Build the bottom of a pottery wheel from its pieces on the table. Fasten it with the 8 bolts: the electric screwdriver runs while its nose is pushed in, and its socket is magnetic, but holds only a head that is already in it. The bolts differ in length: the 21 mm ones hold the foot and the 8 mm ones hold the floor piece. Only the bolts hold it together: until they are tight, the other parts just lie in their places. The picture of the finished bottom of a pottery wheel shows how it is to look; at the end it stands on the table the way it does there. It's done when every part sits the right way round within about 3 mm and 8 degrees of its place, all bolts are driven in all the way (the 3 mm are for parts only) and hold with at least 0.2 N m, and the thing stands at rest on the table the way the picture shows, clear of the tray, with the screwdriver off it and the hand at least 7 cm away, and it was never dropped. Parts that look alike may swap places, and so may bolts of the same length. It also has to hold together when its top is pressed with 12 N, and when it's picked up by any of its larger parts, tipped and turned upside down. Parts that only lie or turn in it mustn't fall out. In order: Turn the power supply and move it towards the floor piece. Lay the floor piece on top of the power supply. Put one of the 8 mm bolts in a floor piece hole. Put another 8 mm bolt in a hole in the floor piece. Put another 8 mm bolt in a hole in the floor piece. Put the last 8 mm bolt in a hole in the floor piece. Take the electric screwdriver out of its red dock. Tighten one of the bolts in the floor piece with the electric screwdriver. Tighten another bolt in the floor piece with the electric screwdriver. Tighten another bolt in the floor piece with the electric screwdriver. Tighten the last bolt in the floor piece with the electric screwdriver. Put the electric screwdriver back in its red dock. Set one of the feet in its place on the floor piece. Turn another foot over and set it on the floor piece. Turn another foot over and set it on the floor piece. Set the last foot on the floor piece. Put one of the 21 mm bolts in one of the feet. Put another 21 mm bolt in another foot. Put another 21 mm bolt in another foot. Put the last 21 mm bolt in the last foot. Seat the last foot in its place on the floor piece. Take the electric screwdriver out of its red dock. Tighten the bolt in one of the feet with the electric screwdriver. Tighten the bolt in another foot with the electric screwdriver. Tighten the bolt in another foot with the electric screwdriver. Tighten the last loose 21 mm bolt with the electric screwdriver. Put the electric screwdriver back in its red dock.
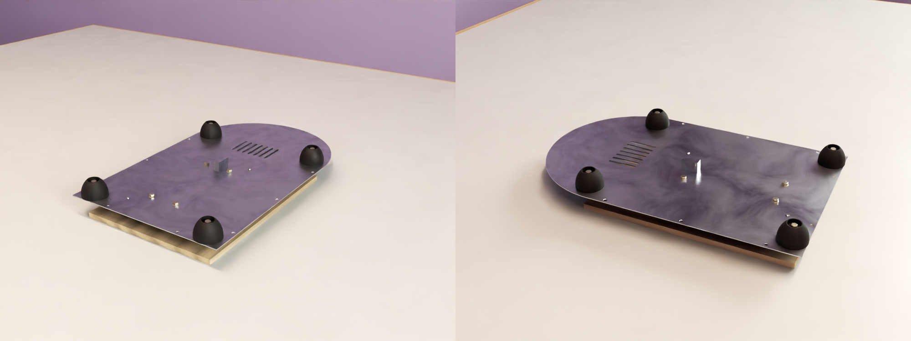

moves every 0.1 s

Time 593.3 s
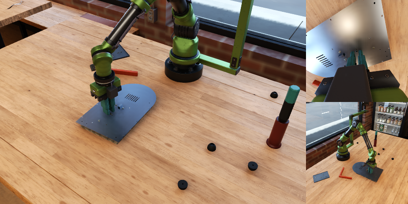C539 R464674447500600500428500430012e515569481

R500504500
R500504500
R500503500
R500502500
hold
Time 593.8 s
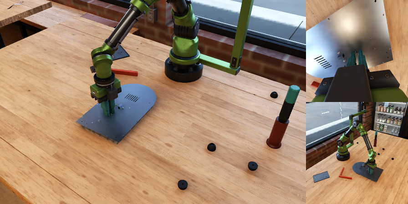C539 R464676447500600500428500430012e514569480

R500500500500501500488
hold
R500501500500500500500
hold
hold
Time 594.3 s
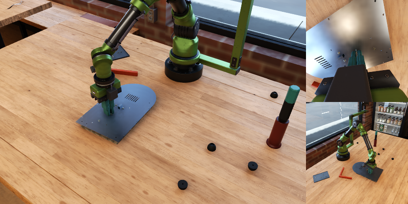C539 R464676447500600500428500431006e514569480

hold
hold
hold
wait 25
R500500500
R500493499501500501500
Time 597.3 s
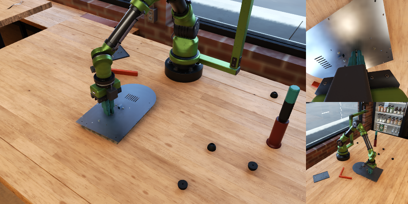C539 R464676447500600500428500431006e514569480

R500483498503499503500
R499480496508498508500e521498494
R498483494513496513500
R498489492515495516500
R497493492516495517500
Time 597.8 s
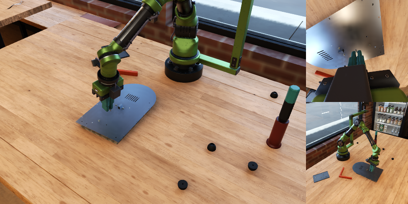C539 R463668445483597516432500427006e524570476

R498495491516496517500
R498496491515495518500
R498497491515495519500
R499497491515495519500e531528476
R499497490514495519500
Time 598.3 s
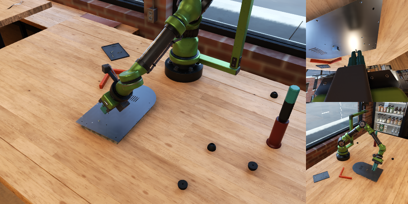C539 R462666440451578538438500421006e539581463

R499497490514495519500
R500498490514495519500
R500498490514495519500
R500499491512496518500
R500501492510496516500
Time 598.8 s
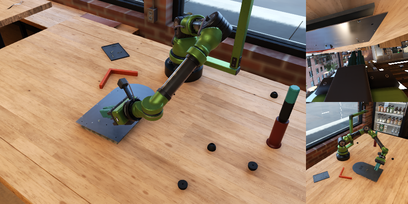C539 R462665435425546548446500416006e552599454

R500505494508497513500
R500510495506498509500
R500511498503499505500
R501510499502499502500
R501507500
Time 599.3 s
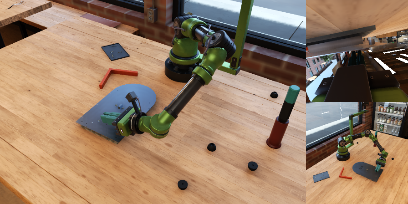C539 R462669433418529549449500414006e556611451

R500505500
R500504500
R500504500
hold
hold
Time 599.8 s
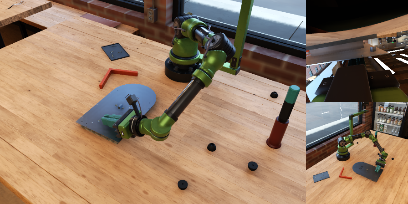C539 R462671433418529549449500414006e556613451

hold
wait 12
R500501500e503503500
R500502500
R500502500
R500502500
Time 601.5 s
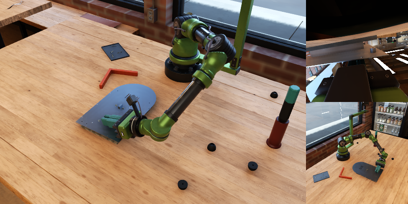C539 R462671433418529549449501414006e556614451

R500502500
R500503500
hold
hold
hold
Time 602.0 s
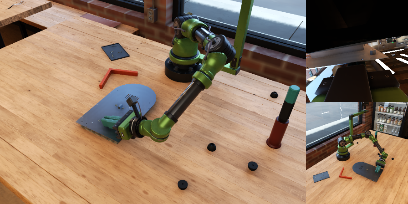C539 R462672433418529549449500414006e556614451

hold
hold
hold
hold
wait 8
R500501500
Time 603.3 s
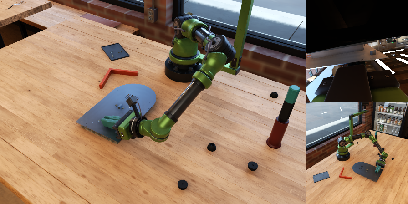C539 R462672433418529549449500414006e556614451

hold
R500502500
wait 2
R500501501500500500514
R500501501500500500504
R500500501
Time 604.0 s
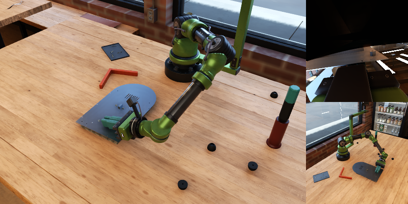C539 R462673433418529549449500414006e556615451

R500496501
R500492500500500500518
R500490499
R500491499
R500495500
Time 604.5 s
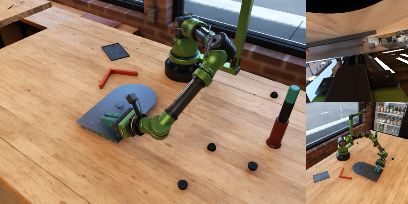C539 R462669433418529549449500414017e557612451

hold
hold
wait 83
R501498500
R503490500499501499500
R508481500498502497530
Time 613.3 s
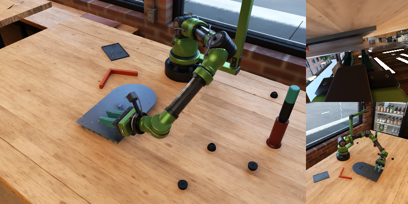C539 R462667433418530549448500414028e557610452

R521474499497504495500
R534472499495506492500e499459515
R542473498493508490500e492451519
R545475499493509490500e487454520
R548476498492509490500e490462520
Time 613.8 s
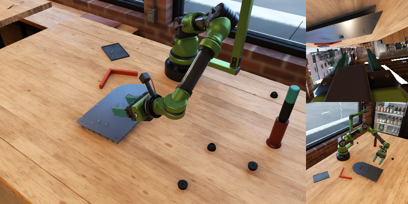C539 R480654432429546554439500420058e555590460

R550476497492509490500e492468519
R551478497492510490500e492473518
R552479496491510490500e493477517
R552480496490510490500e493480516
R552480496490509491500
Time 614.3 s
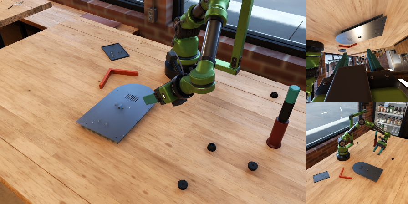C539 R504643430446564555428500430058e552576470

R553481496491510491500e495486513
R554482495490510491500
R552483494490509492500e497490511
R553484493490509492500
R552484493489509493500e498493508
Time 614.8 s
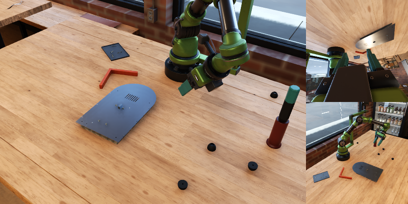C539 R535632427468582548417500444058e551569476

R553483493488509493500
R552483492488509493500e499494507
R553484492489509493500
R553486492489509494500e501498504
R554486492488509494500
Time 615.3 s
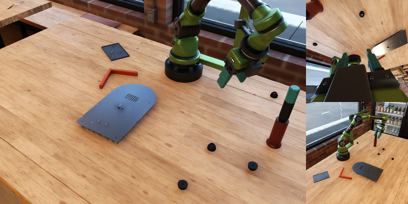C539 R563624423485593533409500459058e552567480

R553486491487509494500e502499502
R553487491487509495500e503501499
R552489490487509496500
R553491490487509496500e509506495
R551495490488509496500e507508492
